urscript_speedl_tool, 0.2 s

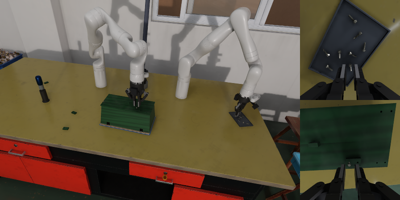R -44 619 849, 0 100 0, 96 0 -28, 17. L 633 762 977, -1 100 0, -77 -1 -64, 13. Camera 809, 3 58 82, 100 -5 0

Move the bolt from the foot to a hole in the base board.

speedl(in_tool([0.000, 0.000, 0.000, 0.00, 0.00, 0.00]), a=5) # right
rq_move(205) # right
speedl(in_tool([0.000, -0.001, 0.015, 0.01, 0.02, -0.01]), a=5) # left
rq_move(217) # left
